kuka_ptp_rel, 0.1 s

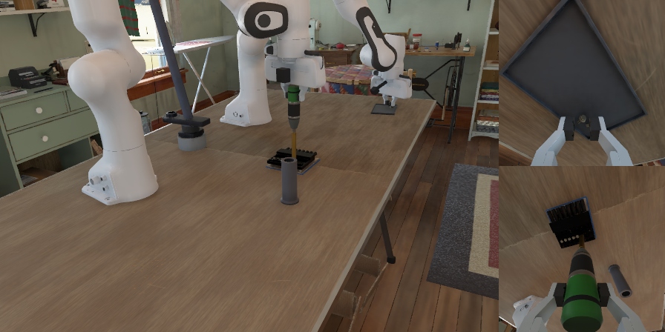R joints 18 -3 23 139 2 43 -30, 422 -43 986, 0 1 -100, 94 -35 -1, 35. L joints -32 36 -4 116 5 28 -160, 541 704 790, 0 0 -100, -85 53 0, 17. Camera 875 -1063 1251, -47 79 -39, 87 49 -6

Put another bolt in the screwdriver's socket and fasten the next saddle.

R: PTP_REL {A1 -0.01, A2 0.18, A3 0.01, A4 0.03, A5 -0.09, A6 -0.20, A7 0.07}
R: GRIP(25.1)
